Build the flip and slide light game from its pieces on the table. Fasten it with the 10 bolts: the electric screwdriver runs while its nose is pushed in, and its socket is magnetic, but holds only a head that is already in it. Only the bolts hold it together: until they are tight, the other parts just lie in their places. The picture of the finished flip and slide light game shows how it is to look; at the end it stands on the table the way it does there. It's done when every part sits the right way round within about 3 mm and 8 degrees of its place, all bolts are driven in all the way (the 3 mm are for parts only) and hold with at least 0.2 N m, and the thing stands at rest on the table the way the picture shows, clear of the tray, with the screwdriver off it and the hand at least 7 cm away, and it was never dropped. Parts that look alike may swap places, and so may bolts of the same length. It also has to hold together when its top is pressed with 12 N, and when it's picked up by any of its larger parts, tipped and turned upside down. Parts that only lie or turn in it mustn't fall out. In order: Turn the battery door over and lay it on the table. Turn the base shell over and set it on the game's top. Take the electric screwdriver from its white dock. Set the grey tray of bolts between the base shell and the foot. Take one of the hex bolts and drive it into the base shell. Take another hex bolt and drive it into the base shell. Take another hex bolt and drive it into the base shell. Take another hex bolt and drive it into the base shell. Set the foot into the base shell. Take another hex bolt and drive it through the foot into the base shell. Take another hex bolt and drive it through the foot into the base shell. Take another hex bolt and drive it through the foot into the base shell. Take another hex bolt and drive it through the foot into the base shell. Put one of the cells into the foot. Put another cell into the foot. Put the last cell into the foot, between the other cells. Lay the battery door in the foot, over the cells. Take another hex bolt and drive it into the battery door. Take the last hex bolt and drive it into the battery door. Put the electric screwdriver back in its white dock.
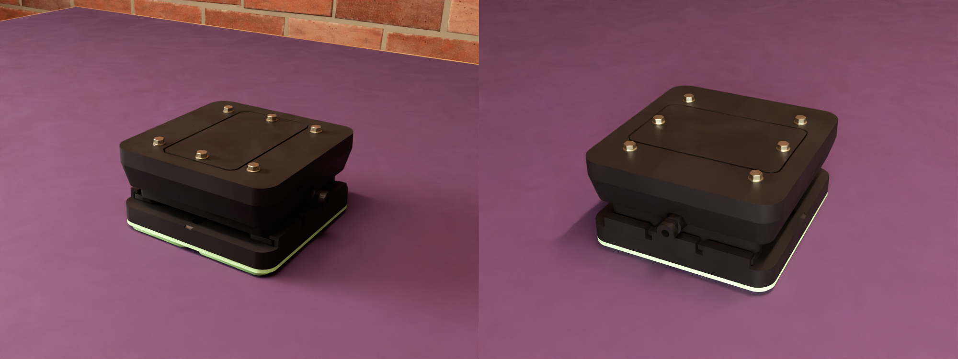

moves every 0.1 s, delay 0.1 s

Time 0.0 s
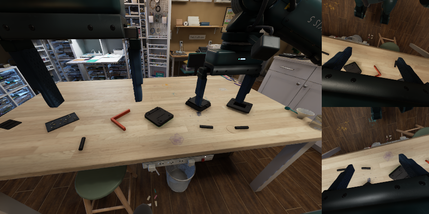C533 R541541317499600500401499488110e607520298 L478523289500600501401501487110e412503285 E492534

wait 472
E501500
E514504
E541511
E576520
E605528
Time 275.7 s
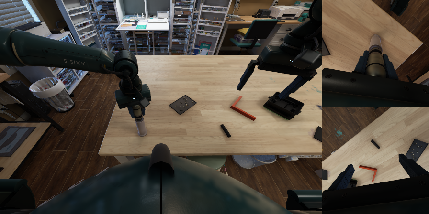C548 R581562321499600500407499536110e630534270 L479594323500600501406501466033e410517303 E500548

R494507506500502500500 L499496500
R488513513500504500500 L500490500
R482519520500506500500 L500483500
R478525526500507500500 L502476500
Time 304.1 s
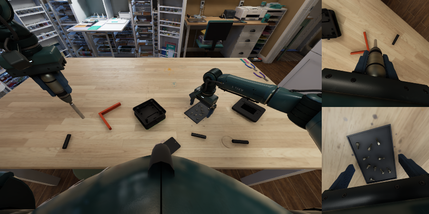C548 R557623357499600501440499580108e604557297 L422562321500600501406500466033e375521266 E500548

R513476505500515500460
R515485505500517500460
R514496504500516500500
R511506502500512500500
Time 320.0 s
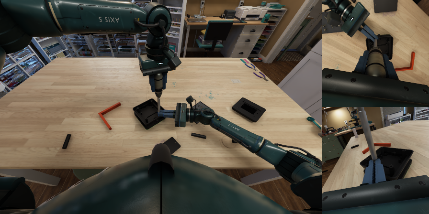C548 R500607340403513519520501598004e603591273 L500572338501600501406501466033e431510308 E500548

hold
L500503500
hold
hold
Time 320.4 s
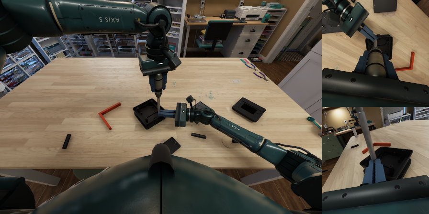C548 R500607340403513519519501598004e603591273 L500572338500600501406500466033e432510308 E500548

hold
hold
hold
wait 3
L500503500
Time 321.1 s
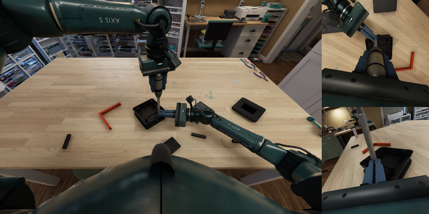C548 R500607340403513519519501598004e603591273 L500572338500600501406500466033e432510309 E500548

hold
hold
hold
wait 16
R500498500500500500490
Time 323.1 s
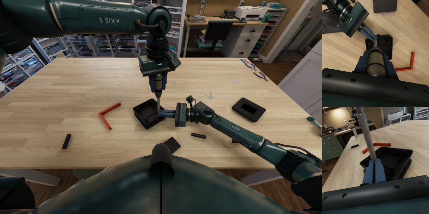C548 R500607340403513519519501598004e603591273 L500572338500600501406500466033e432510309 E500548

hold
hold
L500502500
R499499499500500501514 L501501500
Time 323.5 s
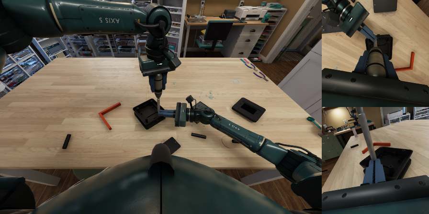C548 R500607340403513520520501598003e604591273 L500572338500600501406500466033e432510309 E500548

R499499500500500501511
L501501500
L500501499
R500499500
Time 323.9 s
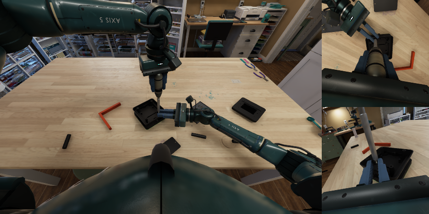C548 R499607340403513519520502598014e603591273 L500572338500600502406500466033e432510308 E500548

hold
hold
L501500499
R501499500 L500498499
R502498500 L500493499
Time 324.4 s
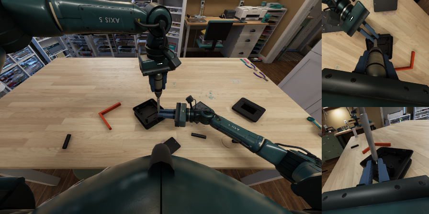C548 R500607340403513519520502598014e603591273 L500572338500600502406500466033e432510308 E500548

R504497499 L498488501
R510495497 L493483505
R517492496501499499500 L485485508
R523489497504499497500 L476489512
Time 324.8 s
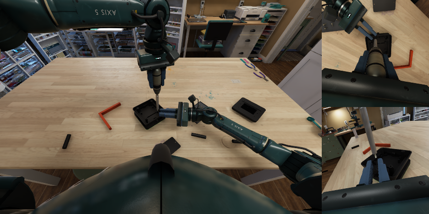C548 R502605339403513519520501598014e605590272 L498567339500600501406500466033e431509308 E500548

R525490500508498492496 L470495516e482499495
R526495504513496486500 L466499519
R526500509519494480500 L464502519
R525504512523491476500 L465504518
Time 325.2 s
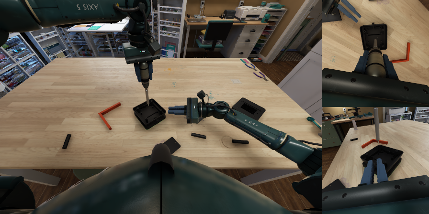C548 R513602340405524518515485598009e613583271 L485566346500600501406501466033e424509306 E500548

R524505514525488473500 L469506516
R524506514526485472500 L476510512
R523507513524483472500 L485512507
R523507513522480472500 L493513503
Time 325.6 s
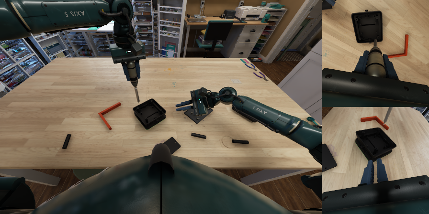C548 R522604344417553516485451586009e617573277 L474569352500600501406501466033e417512305 E500548

R523505514521478472500 L498510501
R523505514519476474500 L500506500
R524505515517474474500 L501502500
R525505514514472474500
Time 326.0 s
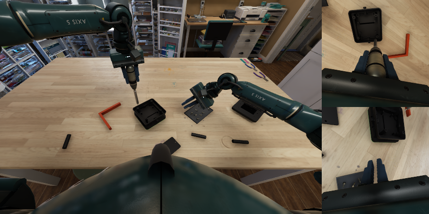C548 R532607350438578511439444556009e615566284 L472573353500600501406500466033e415515305 E500548

R525504513512472474500
R525503512510471475500
R524503512507471477500
R525504513505470477500
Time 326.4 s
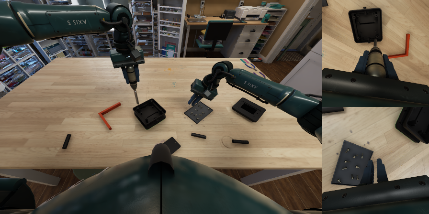C548 R542609354467594505407466516009e609559293 L473573353500600501406500466033e415515305 E500548

R525507513503471478500
R521511511501475482500
R515515508500481486500
R509520505500489492500
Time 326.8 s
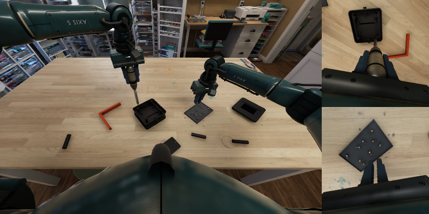C548 R552613359493600500403493478009e603555299 L473573353500600501406500466033e415515305 E500548

R504520503500495496500
R502517501
R500509500
R500504500500500500500
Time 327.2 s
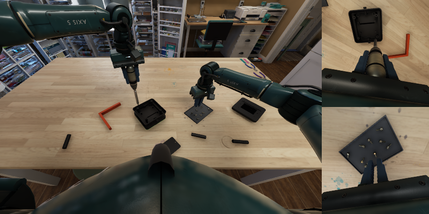C548 R554620360499600500404499471009e599557301 L473573353500600501406500466033e415515305 E500548

hold
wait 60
R500501500500499500500 L500500500
R499504500500498500500 L499502500
R499507499500496500500 L499506500
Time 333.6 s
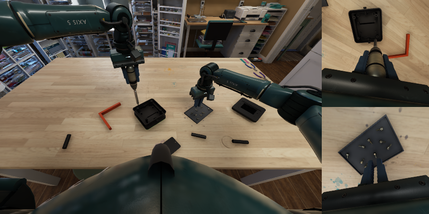C548 R554621360499600500405499470009e599557301 L473573353500600501406500466033e415515305 E500548

R499510497500494500500 L499511500
R499512497500494500500 L500515500
R499512498500496500500 L500515500e501503501
R499510499500497500500 L500514499
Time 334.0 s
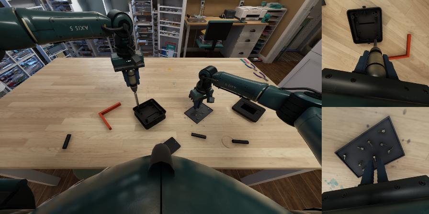C548 R553625359499600500407499464009e599559301 L472578353500600501406501466033e415517305 E500548

R500508499 L500511499
R500506499500500500491 L500508499
L500506500
R499502500 L501504500
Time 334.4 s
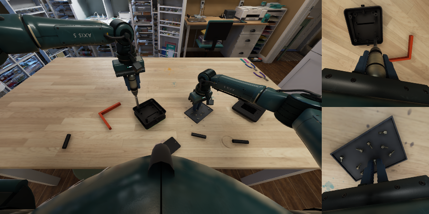C548 R553628359499600500408499461009e598560300 L472583353500600501406500466033e415518306 E500548

hold
R500502500 L500503501
L500503501
L500503501
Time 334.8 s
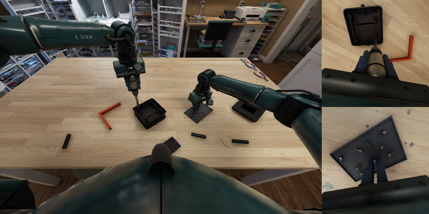C548 R553628359499600500408499461008e598560301 L472583353500600501406500466033e415518306 E500548

hold
hold
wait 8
R500502500500500500515
R500502500500500500504
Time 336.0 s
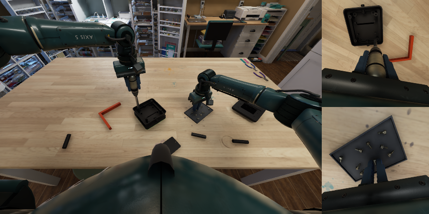C548 R553628359499600500408499461009e598560301 L472583353500600501406500466033e415518306 E500548

hold
hold
hold
R501500500
R501498500
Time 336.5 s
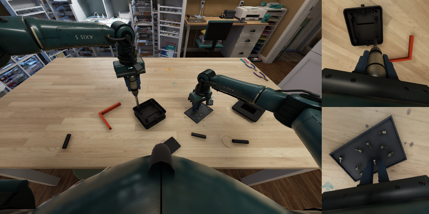C548 R553628359499600500408499461012e598560301 L472583353500600501406500466033e415518306 E500548

R501494500
R500489500
R499487500
R498487501
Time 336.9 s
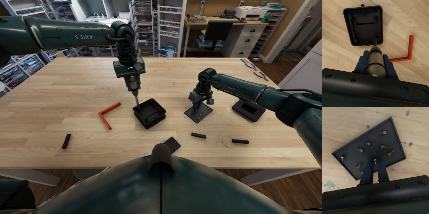C548 R553625358499600500408499461012e599559301 L472583353500600501406500466033e415518306 E500548

R499489501
R500493501
hold
hold
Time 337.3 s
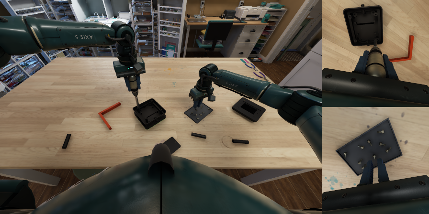C548 R553621359499600500408499462012e599557301 L472583353500600501406500466033e415518306 E500548

hold
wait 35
R500501501500500500497
R499504501500501500500
R499508502500502500500
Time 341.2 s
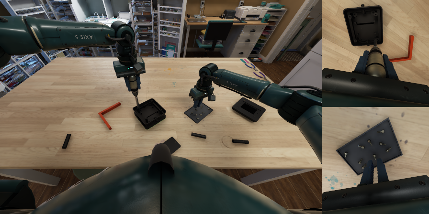C548 R553621359499600500408499461009e599557301 L472583353500600501406500466033e415518306 E500548

R500510502500502500500
R501511501500502500500
R501512501500502500500
R500511501
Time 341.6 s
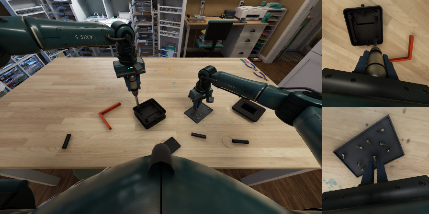C548 R553624359499600500407499464009e598559301 L472583353500600501406500466033e415518306 E500548

R500508500
R500504500500500500492
R500502500
R500502500
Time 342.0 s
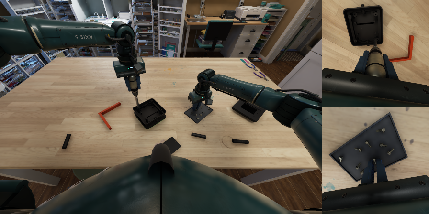C548 R553628360499600500406499465008e598560301 L472583353500600501406500466033e415518306 E500548

hold
hold
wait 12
R500501500500500500509
R500496500
